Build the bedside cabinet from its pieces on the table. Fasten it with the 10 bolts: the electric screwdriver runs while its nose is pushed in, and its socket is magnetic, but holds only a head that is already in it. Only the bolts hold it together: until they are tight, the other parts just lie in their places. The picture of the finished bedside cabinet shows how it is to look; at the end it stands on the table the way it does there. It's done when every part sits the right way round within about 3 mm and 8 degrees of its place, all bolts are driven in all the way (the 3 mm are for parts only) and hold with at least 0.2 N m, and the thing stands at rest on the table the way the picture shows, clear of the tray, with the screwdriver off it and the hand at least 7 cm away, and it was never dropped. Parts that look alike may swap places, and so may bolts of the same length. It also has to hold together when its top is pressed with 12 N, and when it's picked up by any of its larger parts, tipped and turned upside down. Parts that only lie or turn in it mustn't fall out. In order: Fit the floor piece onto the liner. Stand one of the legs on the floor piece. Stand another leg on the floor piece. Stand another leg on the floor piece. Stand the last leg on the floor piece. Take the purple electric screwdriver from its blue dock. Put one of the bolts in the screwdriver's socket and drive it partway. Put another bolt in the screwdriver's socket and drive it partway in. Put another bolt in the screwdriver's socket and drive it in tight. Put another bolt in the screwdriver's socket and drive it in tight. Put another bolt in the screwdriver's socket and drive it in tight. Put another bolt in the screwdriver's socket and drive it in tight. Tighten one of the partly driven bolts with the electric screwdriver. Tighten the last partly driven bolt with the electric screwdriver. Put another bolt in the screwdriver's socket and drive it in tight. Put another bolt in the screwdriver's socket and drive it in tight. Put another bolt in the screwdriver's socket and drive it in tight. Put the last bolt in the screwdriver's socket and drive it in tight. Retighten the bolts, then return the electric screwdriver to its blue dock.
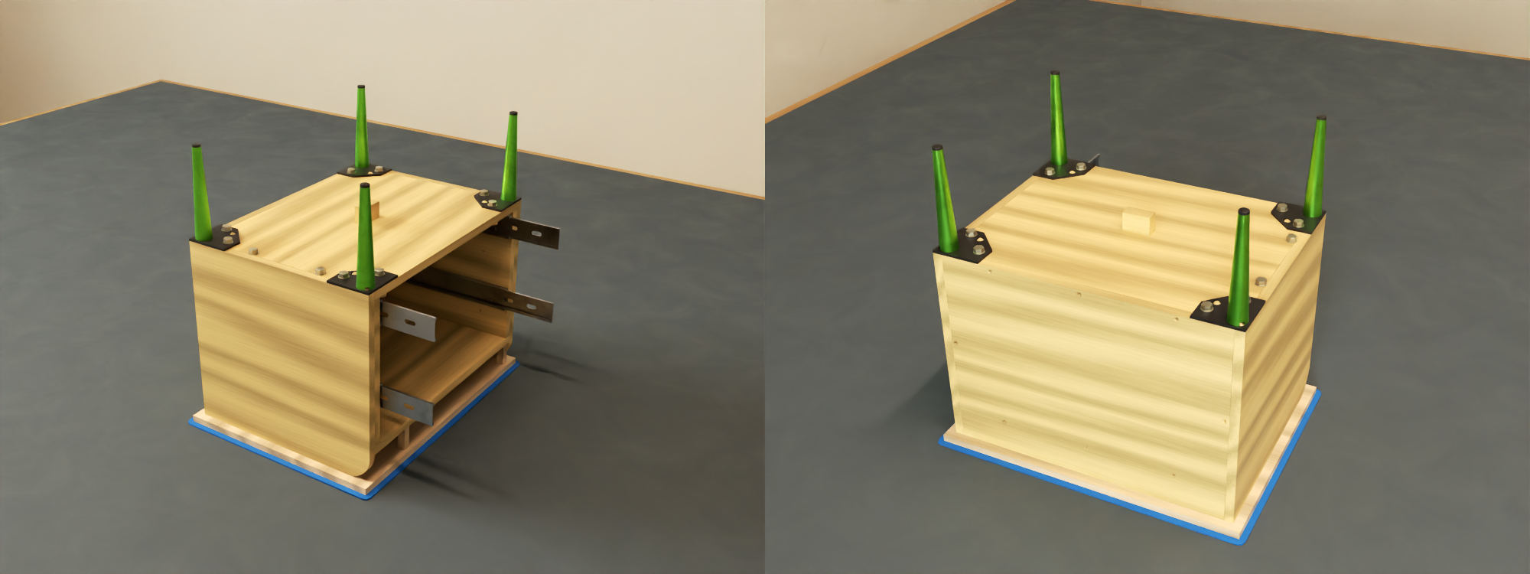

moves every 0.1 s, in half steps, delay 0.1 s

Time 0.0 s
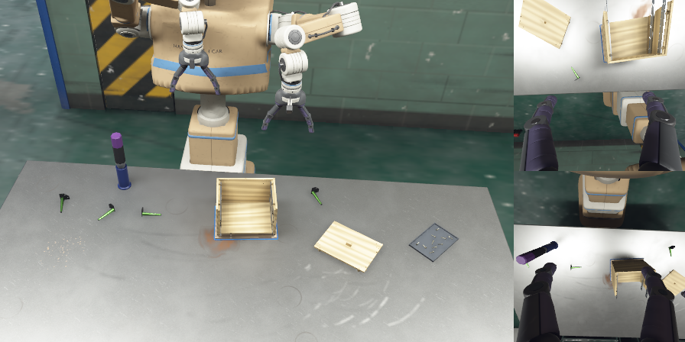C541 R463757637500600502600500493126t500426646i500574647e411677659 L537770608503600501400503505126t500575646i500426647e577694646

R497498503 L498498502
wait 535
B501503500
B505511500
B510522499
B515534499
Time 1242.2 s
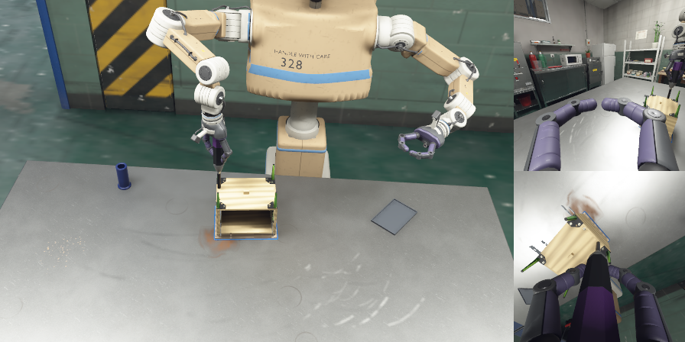C541 R485784591506600507427500569027t500474646i500518646e446693624 L623760574428501430430499572005t500511630i500489631e689757677

R498480502
R498480504
R500484504
hold
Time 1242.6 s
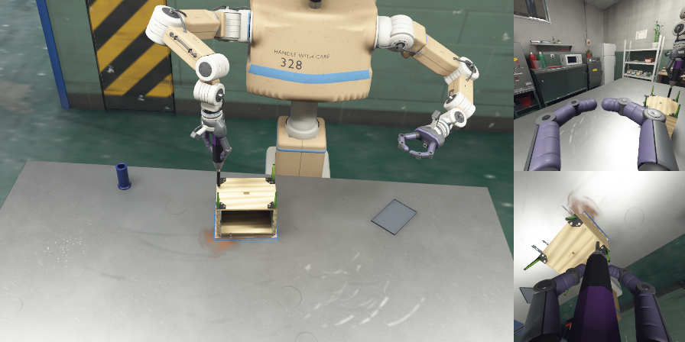C541 R485781591506600507428500569027t500474646i500518646e446692625 L623760574428501430430499572005t500511630i500489631e689757677

hold
hold
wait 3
R498494502
R498482502
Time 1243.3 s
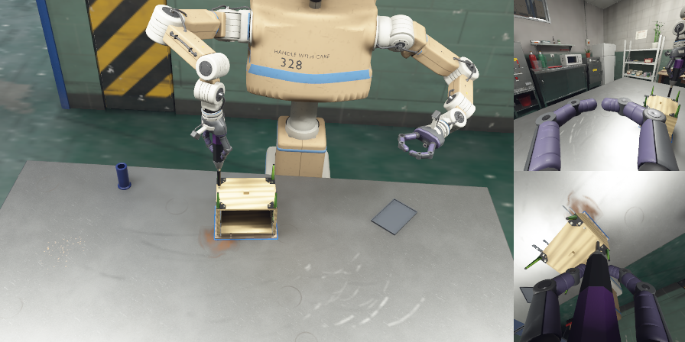C541 R485781591506600507428500569027t500474646i500518646e446691625 L623760574428501430430499572005t500511630i500489631e689757677

R500470500
R500464500
R500468502
hold
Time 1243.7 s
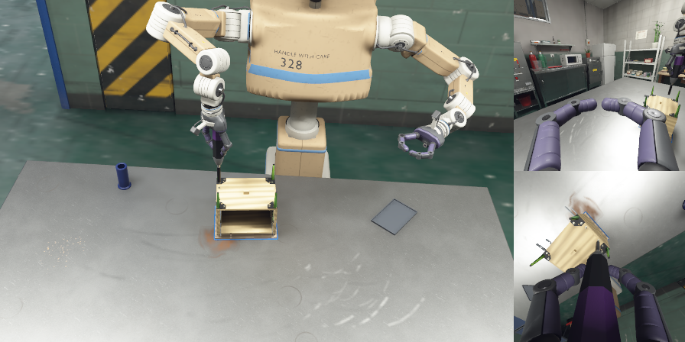C541 R485776591506600507428500569027t500474646i500518646e446689626 L623760574428501430430499572005t500511630i500489631e689757677

R500490502
R498496504502498500500
hold
hold
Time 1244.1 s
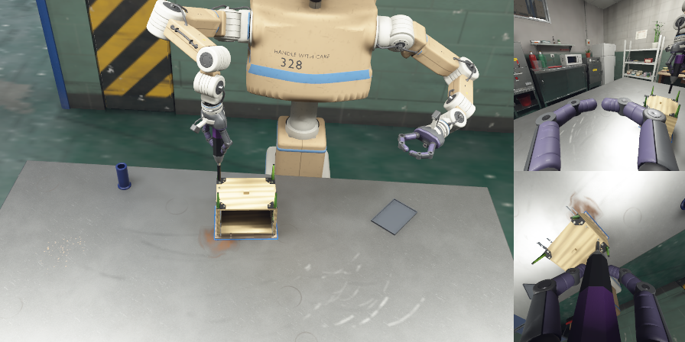C541 R485775591506600508427499569027t500474646i500518646e447688626 L623760574428501430430499572005t500511630i500489631e689757677

hold
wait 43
R500494492
R499494478
R500496460500502500500
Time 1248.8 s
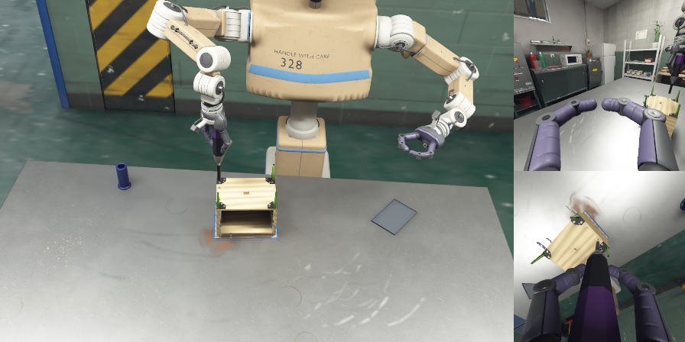C541 R485775591506600508427499568027t500474646i500518646e447688626 L623760574428501430430499572005t500511630i500489631e689757677

R500498448
R500496448
R500494458
R503492476
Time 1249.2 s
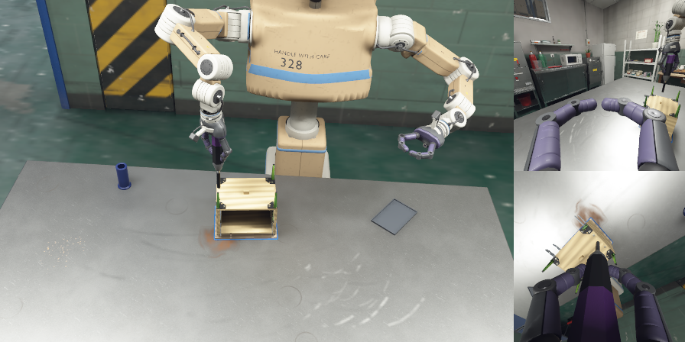C541 R485775581507599508428499569027t500474646i500518646e455689621 L623760574428501430430499572005t500511630i500489631e689757677

R502494492
hold
R496496502498502498500
hold
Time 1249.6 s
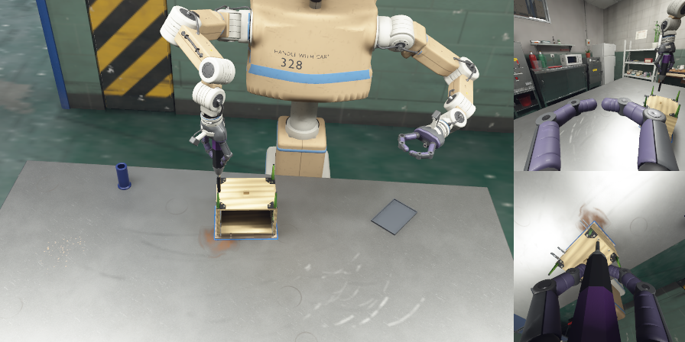C541 R486774577506599508428499569027t500474646i500518646e458689619 L623760574428501430430499572005t500511630i500489631e689757677

R498496504498500500500
hold
hold
hold
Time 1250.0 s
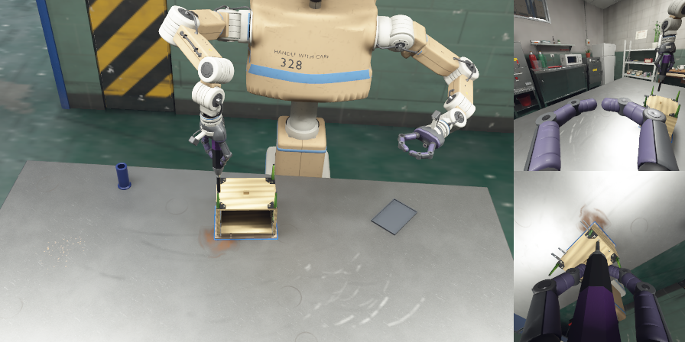C541 R486775577507600507428500569027t500474646i500518646e457689620 L623760574428501430430499572005t500511630i500489631e689757677

hold
hold
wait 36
R498508504
R498524506
